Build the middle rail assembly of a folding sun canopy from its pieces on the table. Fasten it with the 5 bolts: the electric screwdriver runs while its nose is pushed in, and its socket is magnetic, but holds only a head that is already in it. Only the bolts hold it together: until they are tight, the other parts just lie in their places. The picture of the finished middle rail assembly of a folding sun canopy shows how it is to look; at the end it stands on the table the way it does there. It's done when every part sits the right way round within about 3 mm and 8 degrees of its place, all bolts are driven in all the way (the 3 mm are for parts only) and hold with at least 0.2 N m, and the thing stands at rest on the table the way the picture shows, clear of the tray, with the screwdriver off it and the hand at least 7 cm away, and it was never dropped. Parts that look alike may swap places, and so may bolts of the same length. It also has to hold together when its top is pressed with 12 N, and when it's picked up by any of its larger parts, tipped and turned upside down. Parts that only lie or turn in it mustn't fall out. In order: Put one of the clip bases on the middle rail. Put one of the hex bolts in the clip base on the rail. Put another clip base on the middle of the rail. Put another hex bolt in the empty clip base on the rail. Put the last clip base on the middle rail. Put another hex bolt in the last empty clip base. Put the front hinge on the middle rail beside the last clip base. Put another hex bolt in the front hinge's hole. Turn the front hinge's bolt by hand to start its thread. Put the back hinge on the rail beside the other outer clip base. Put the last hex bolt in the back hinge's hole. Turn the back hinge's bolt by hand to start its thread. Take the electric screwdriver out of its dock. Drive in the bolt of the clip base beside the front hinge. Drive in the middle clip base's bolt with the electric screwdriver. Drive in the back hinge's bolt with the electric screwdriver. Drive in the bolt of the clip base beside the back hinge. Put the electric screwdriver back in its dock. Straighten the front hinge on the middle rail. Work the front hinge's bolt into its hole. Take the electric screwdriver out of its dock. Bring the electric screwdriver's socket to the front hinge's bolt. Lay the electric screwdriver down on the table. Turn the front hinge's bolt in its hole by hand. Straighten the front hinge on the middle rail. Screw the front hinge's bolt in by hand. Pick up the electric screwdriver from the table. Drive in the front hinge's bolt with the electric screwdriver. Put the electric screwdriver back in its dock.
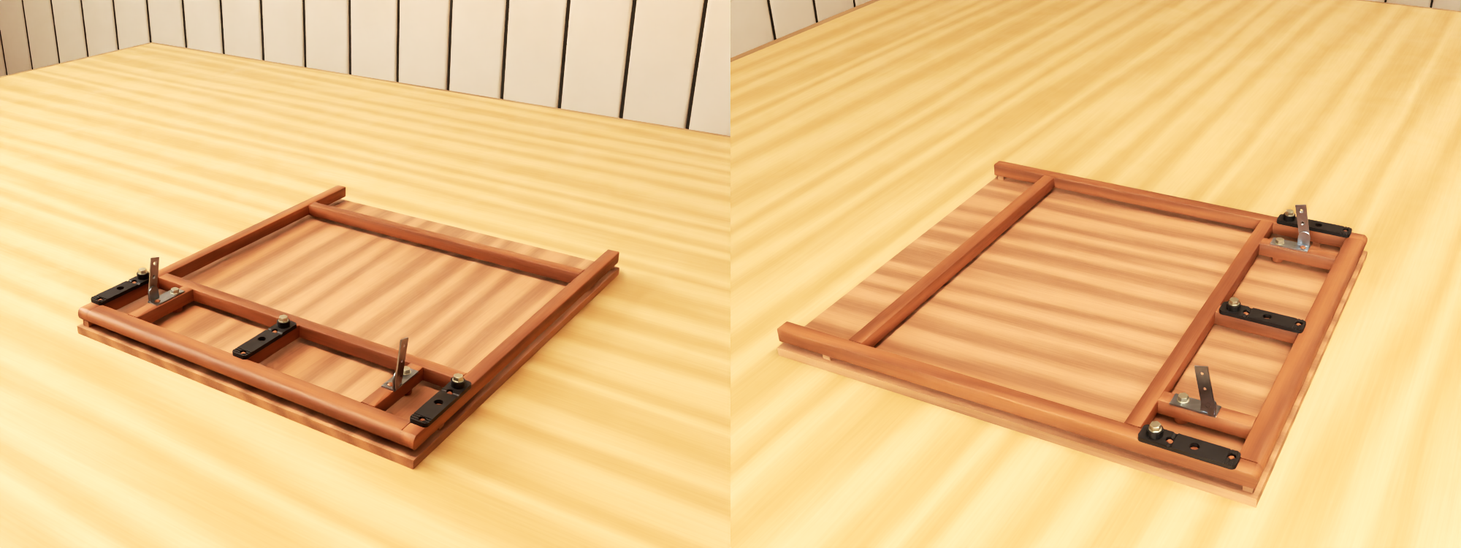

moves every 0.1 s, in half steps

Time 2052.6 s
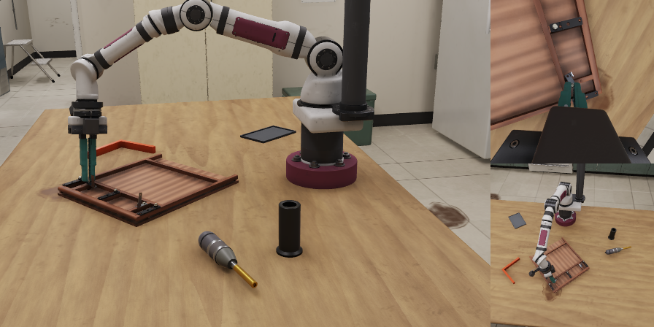C519 R409617563496597477413485452005

R505528495502496498500
R505528497502496498500
hold
R503528497500496500500
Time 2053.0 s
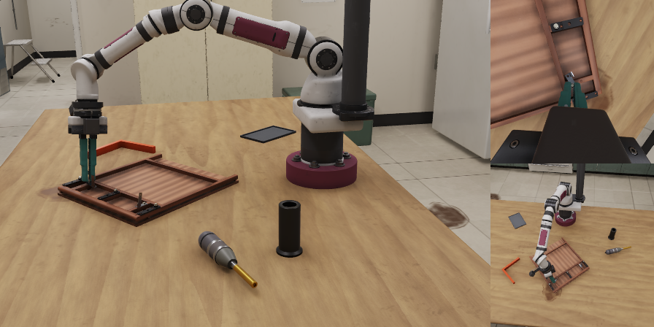C519 R409617563496597477414485451005

hold
R505528495502496498500
hold
R503528495502494500500
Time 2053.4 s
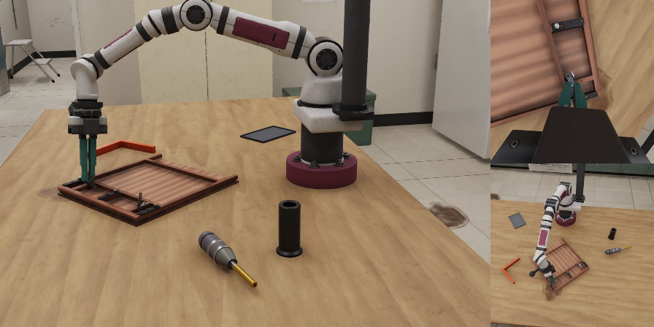C519 R409617563496597477415485450005

hold
hold
R505528495502496500500
hold
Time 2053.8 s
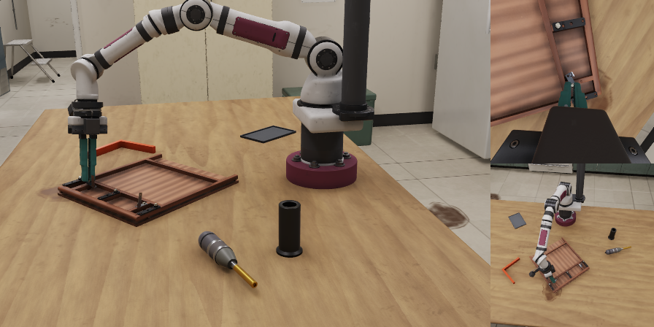C519 R409617563496597477416484449005

R505528497502496498500
R505528497500496498500
hold
R503528497502496498500
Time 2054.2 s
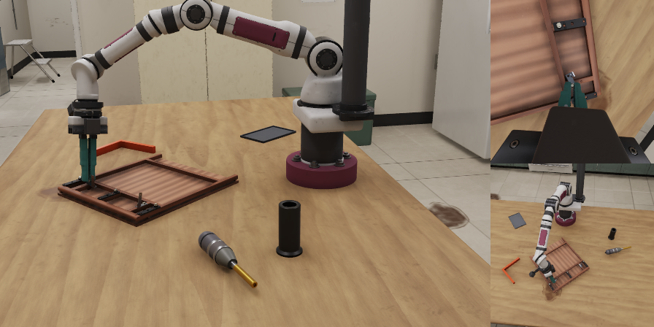C519 R409617563496597477417484447005

R503528495502496498500
R503528495502496500500
R503528495502496500500
hold
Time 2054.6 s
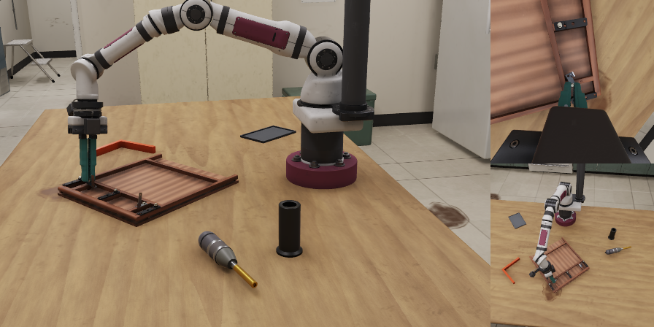C519 R409617563496597478417484446005

R503528495500494500500
hold
hold
R503528495502496500500
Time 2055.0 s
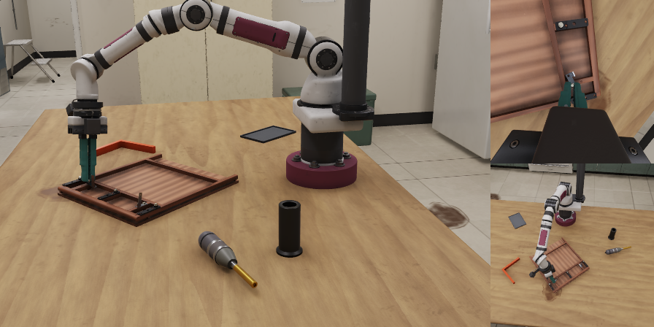C519 R409617563496597477418484445005

hold
hold
R503528495500494498500
hold
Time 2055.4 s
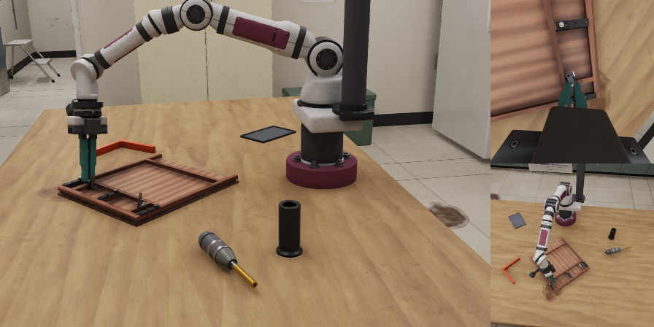C519 R409617563496597478419484443005

R505528495502496500500
hold
R505528497500496500500
R503528497
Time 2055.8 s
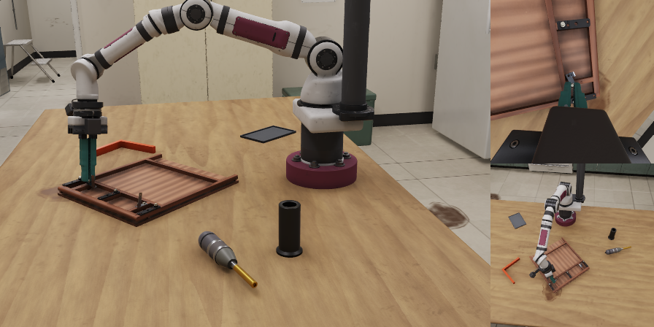C519 R409617563496597477420483442005

R503528497502496498500
R503528497502496498500
R505528497502496500500
R505528497502496500500
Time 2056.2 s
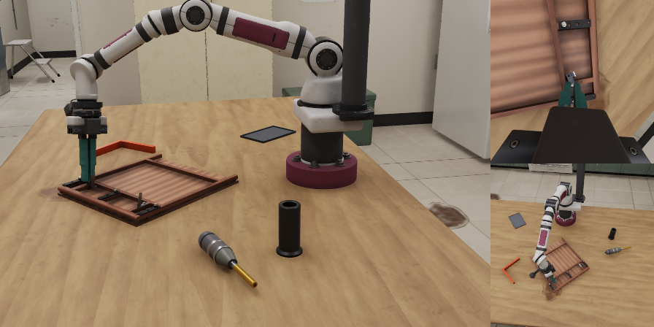C519 R409617563496597477421483441005

hold
R503528497502496498500
hold
R503528495502496500500
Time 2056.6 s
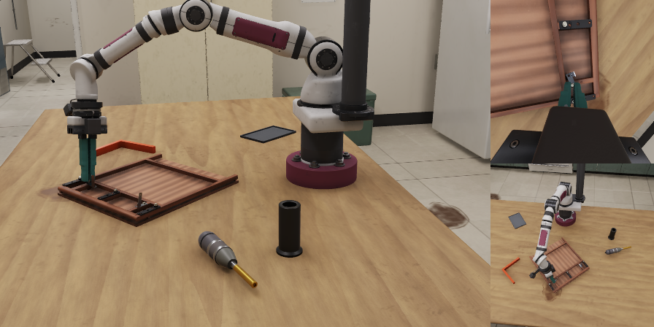C519 R409617563496597478422483440005

hold
R503528495502496500500
R503528495500494500500
hold
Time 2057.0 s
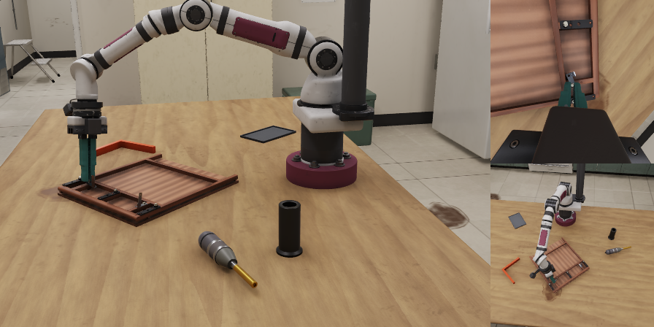C519 R409617563496597477423483439005

R505528495502496500500
R505528495502496500500
hold
R505528495500496498500
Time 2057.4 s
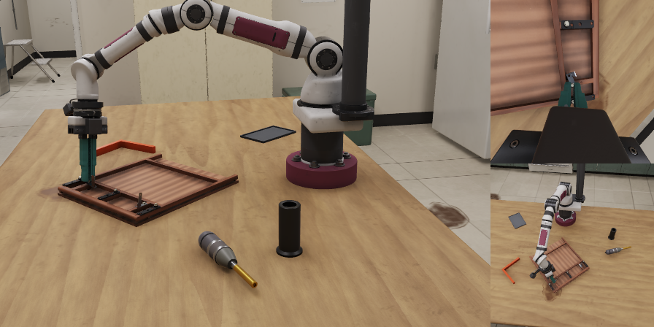C519 R409617563496597477424482438005

hold
R505528495502494498500
hold
hold
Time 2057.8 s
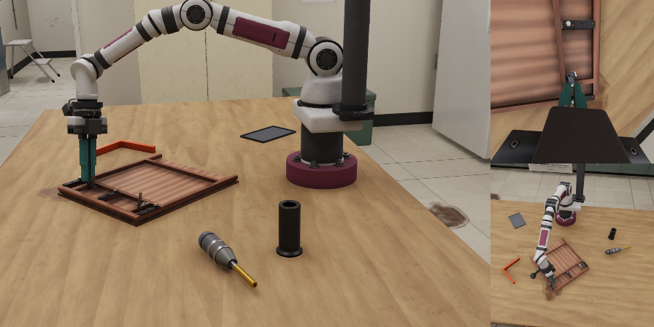C519 R409617563496597478425482436005

R505528495500496500500
hold
hold
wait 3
R505528497500498498500
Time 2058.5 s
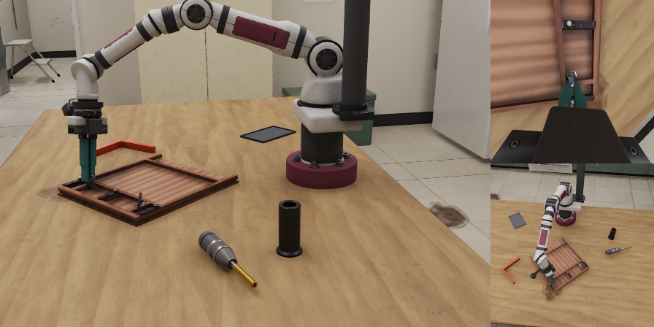C519 R409617563495597478426482435005

hold
hold
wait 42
R505526497500500498509
R504518499
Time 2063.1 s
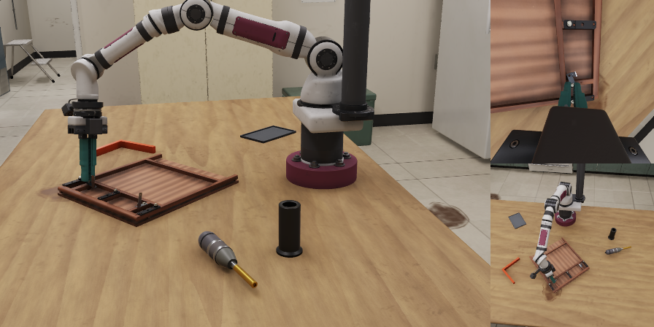C519 R409617563495597477427481435005

R504510501501506496500
R504508501501538488500
R506510501498574481500
R506510501497594477509
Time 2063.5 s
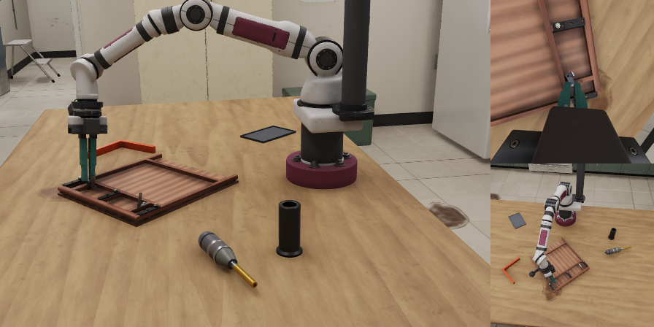C519 R409617563496597477411486456006

R506510499498598475500
R506510499498598473509
R506510499497590477500
R504510499497558485500
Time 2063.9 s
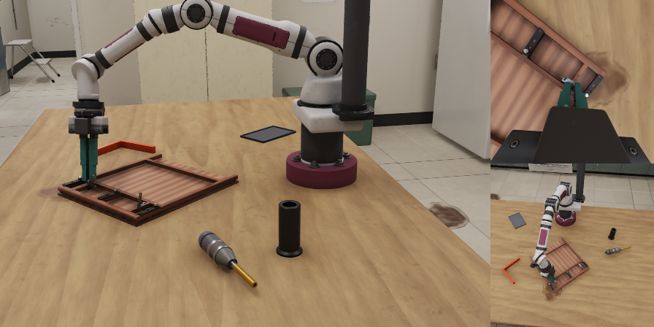C519 R410617564496597477403501522006

R504510499500524492500
hold
hold
hold
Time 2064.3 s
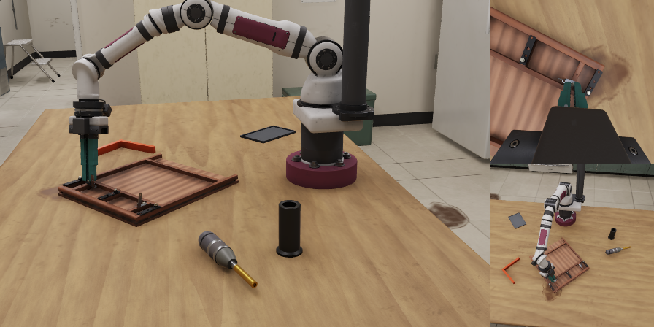C519 R410617564496597477406504533006

R502508498500500498490
hold
hold
hold
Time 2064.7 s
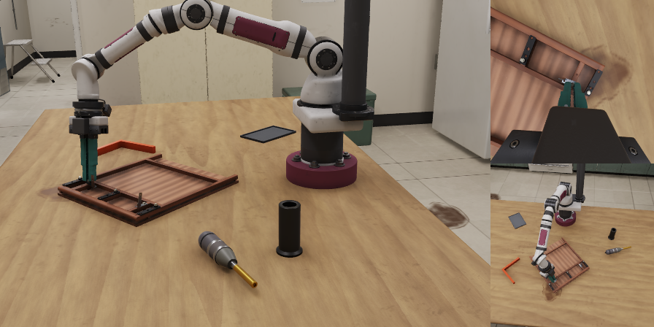C519 R410617564497597477406504533005

R502510498
R502512498
R503514497
R503516497
R503518497
R503520495
R503522495
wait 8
R503522495500498500500
hold
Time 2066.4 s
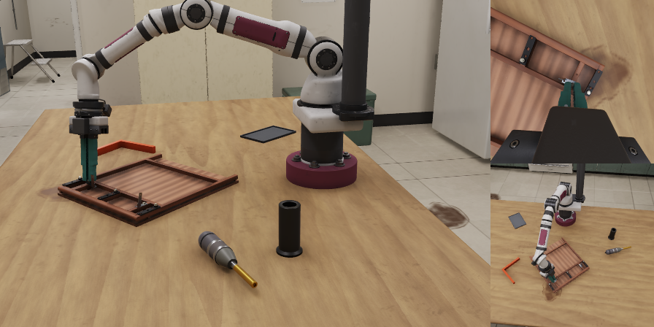C519 R410617564496597477406504533005

R503522495500496500500
hold
R503524495500496498500
R503524495500496498500
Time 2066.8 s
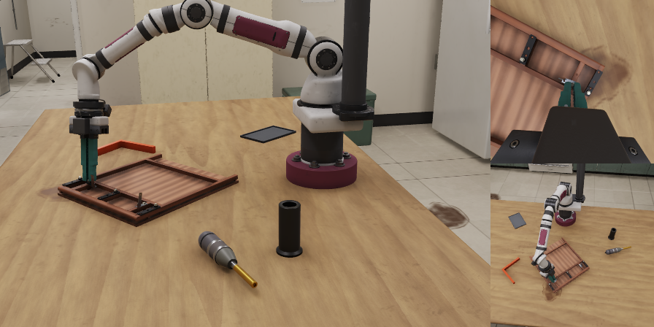C519 R410617564496597477405504531005

R503524495500496500500
R503524495500496500500
R503524495500496500500
R503524495500496500500
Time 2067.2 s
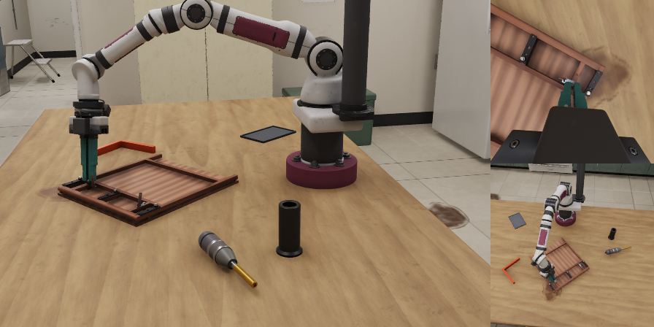C519 R410617564496597477405503530005

R503524495500496500500
hold
R503524495500496498500
R503524495500494498500
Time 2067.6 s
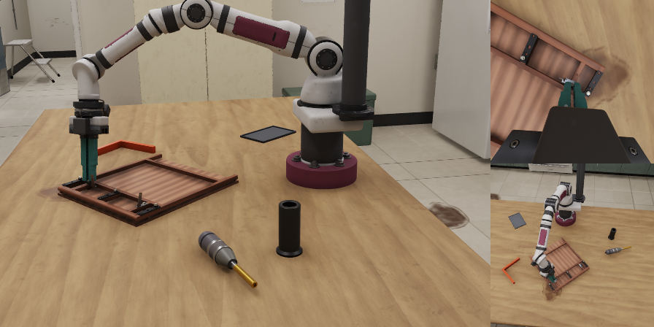C519 R410617564496597477404503529005

hold
R501524494500496500500
R501522494502496500500
hold
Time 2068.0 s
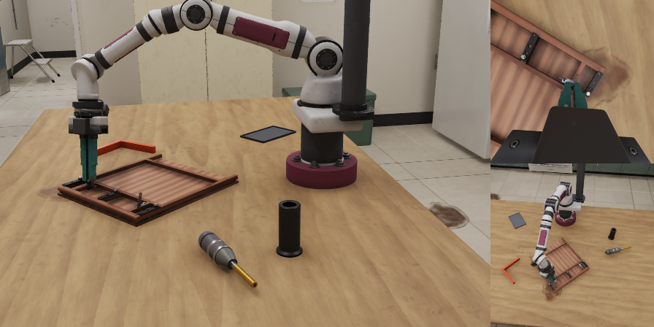C519 R410617564497597477404503527005

R503522495500496500500
R503522495500496500500
R503522495500496500500
R501522494500494500500
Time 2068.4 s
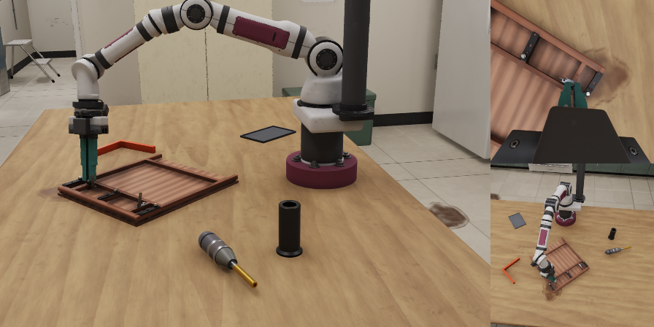C519 R410617564496597477403502525005

hold
hold
R501524494500496500500
hold
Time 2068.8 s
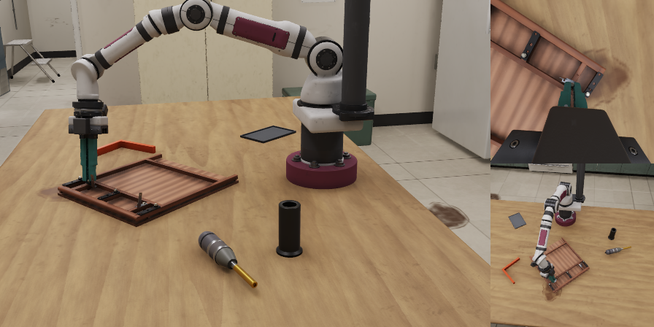C519 R410617564497597477403502523005

R503522495502496500500
R503522495502496502500
R503522495500496500500
R503522495500496500500
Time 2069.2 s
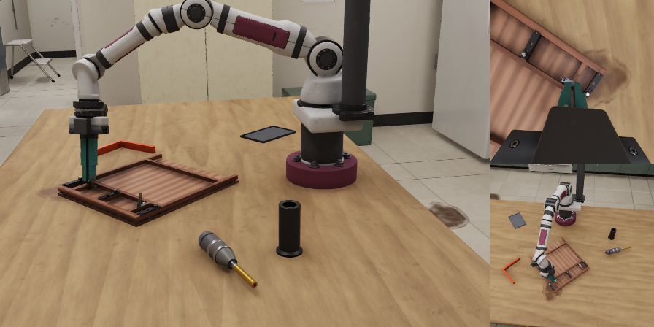C519 R410617564496597477402501522005

R503524495500496500500
R503524495500494500500
hold
hold
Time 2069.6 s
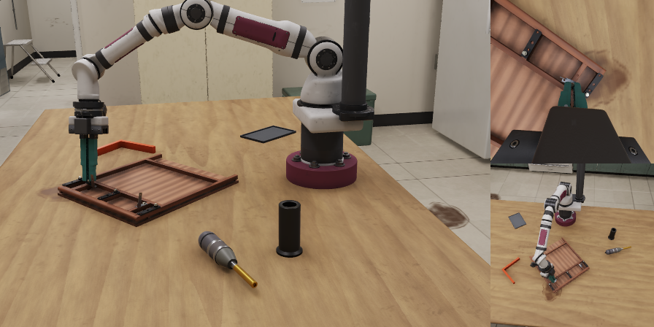C519 R409617564496597477402500520005

R503522495500496498500
hold
R503524495500496500500
R503524495500496500500
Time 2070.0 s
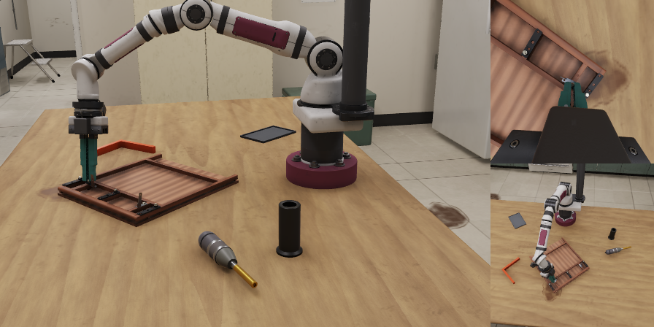C519 R409617564496597477402500518005

hold
R503524495502496500500
R503524495502494500500
hold
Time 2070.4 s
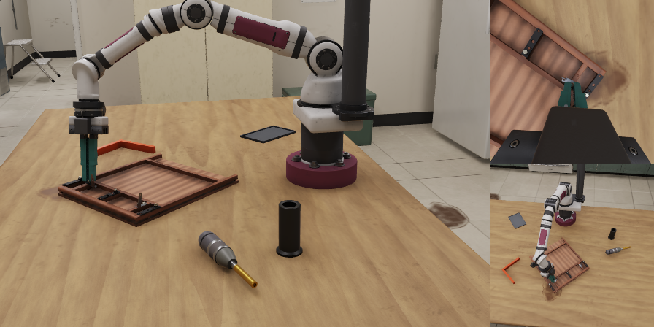C519 R409617564496597478401500517005

hold
R503524495500496500500
hold
R503524495500494500500
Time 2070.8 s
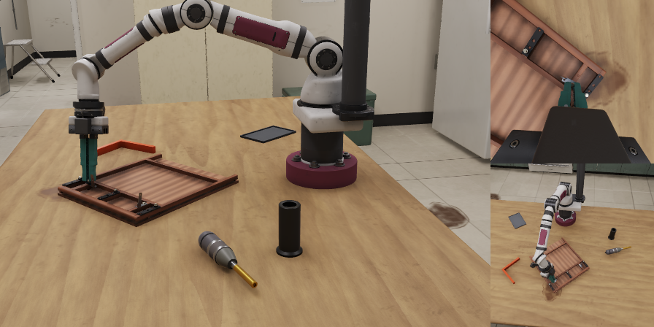C519 R409617564496597477401499515005

hold
hold
R503524495500496498500
hold
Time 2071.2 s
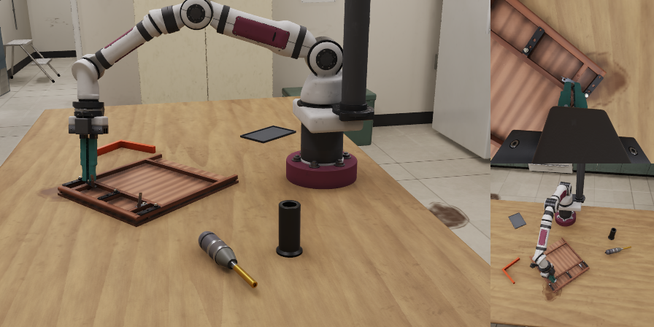C519 R409617564496597477401499514005

R503524495502496500500
R503522495502494500500
hold
hold
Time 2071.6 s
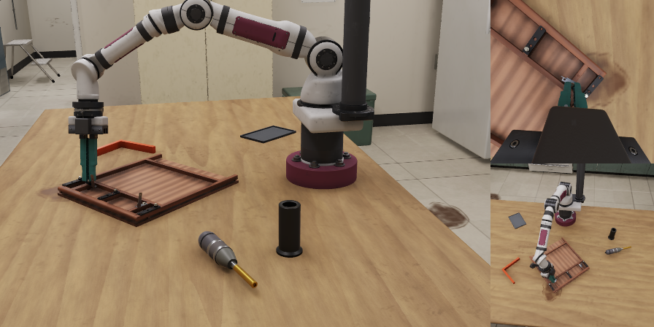C519 R409617564496597478401499512005

R503522495500496500500
hold
R503522495500494500500
hold
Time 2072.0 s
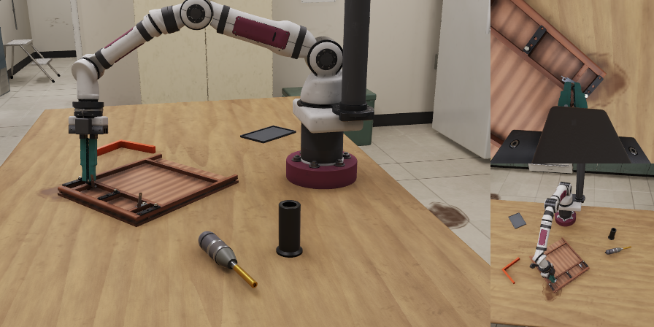C519 R409617564496597477401498510005

hold
R503522495500496500500
hold
R505522495500494500500
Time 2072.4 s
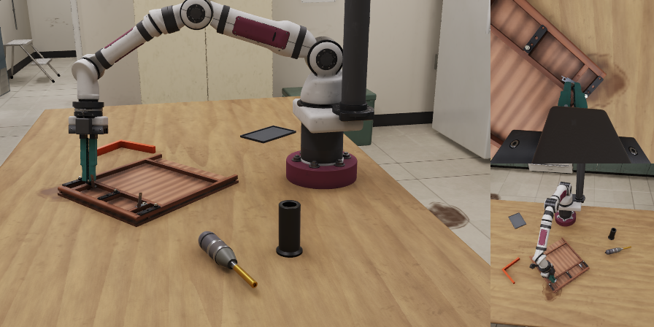C519 R409617564496597477400498509005

hold
R505524495500496498500
R505524495500496498500
hold
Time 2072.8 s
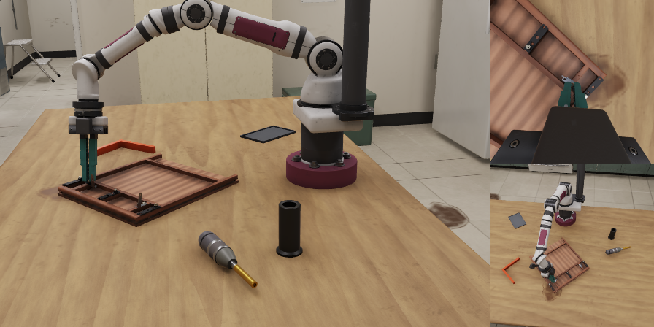C519 R409617564496597477400497507005

R503524495502496498500
R503524495502494498500
hold
R503522495500496500500
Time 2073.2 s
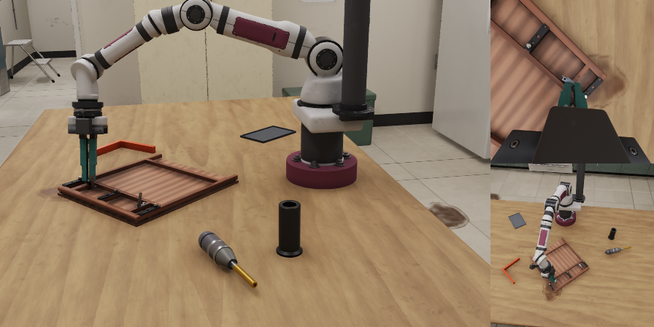C519 R409617564496597477400497505005

R503522495500496500500
hold
R505524495500496500500
R505524497502496500500
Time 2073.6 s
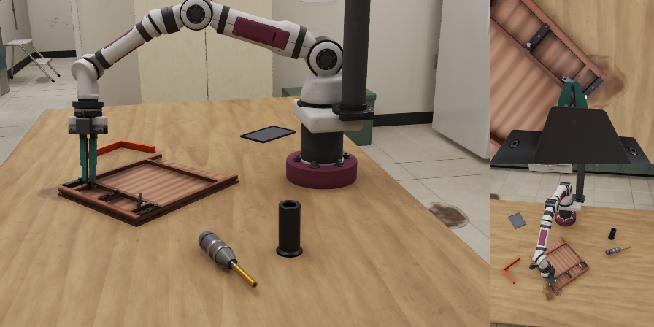C519 R409617564496597477400497503005

R503524497502496498500
R503524497502494498500
hold
R505524497502496500500
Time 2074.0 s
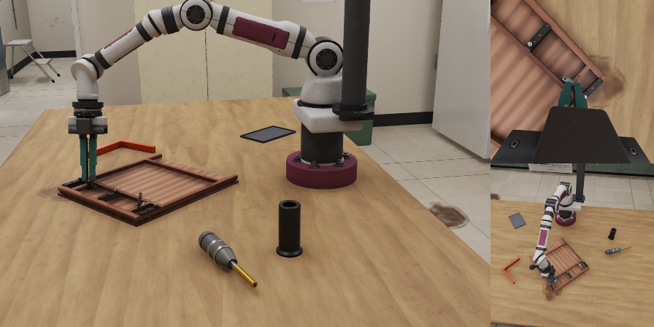C519 R409617564496597477400497501005

hold
hold
R505524497500496498500
hold
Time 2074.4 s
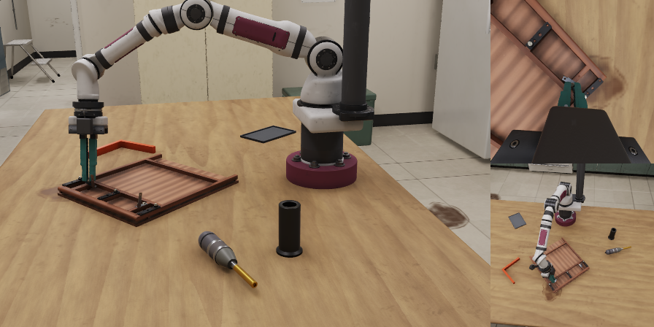C519 R409617564496597477400496500005

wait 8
R505524497502500498500
hold
hold
R505520497502500498509
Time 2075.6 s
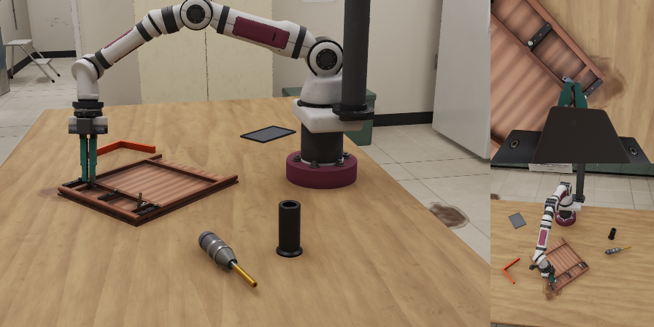C519 R409617564496597477400496500005

R504514499
R506510499501512496500
R506508499498536489500
R507508497499544487500
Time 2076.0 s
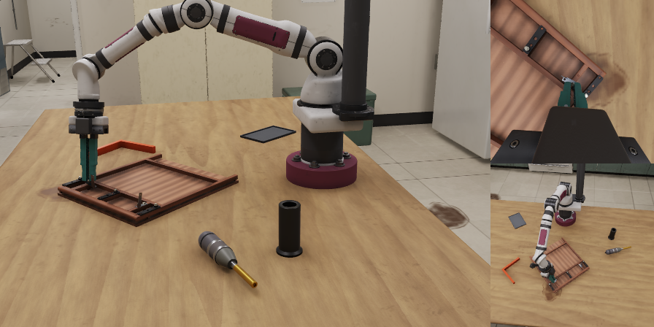C519 R409617564496597477401499516006

R505510497500528490500
hold
hold
hold
R505508497500500498490
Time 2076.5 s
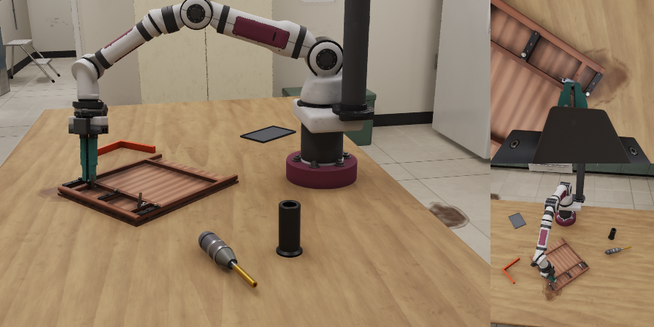C519 R410617564496597478403501523005

hold
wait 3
R505512497
R505514497
R505516495
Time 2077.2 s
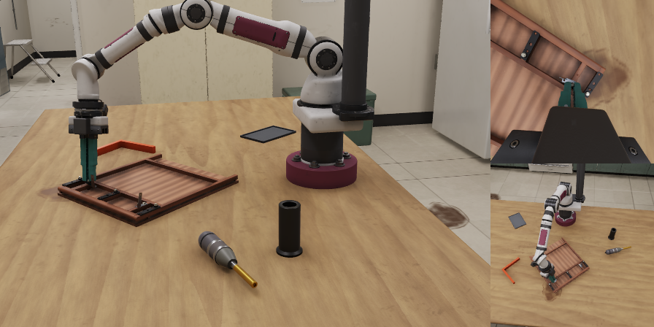C519 R410617564496597478403501524005

R503518495
R503520495
R503522495
hold
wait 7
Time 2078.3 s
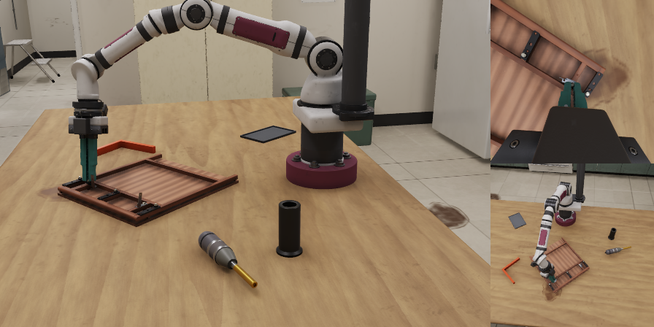C519 R410617564496597478403502524005

R504524493500498500500
hold
R504522493500496500500
hold
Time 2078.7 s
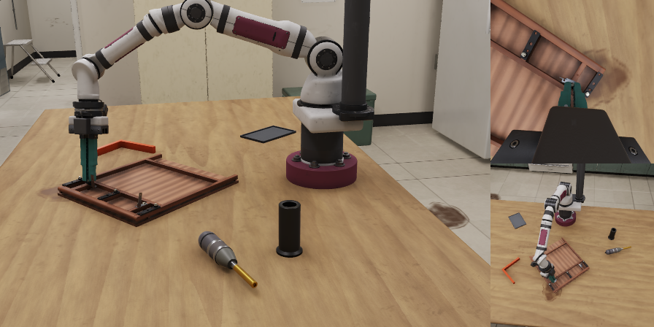C519 R409617564496597478403501522005

R504524493500496498500
R504524493498496498500
R504524493500496500500
R504522493500496500500
